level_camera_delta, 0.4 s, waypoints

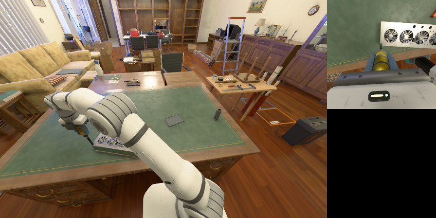R -455 509 375, -1 100 -1, 100 1 -1, 32. Base. Camera 709, 0 66 75, 100 0 0

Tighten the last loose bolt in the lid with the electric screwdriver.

R500504500500501500468 B500500500
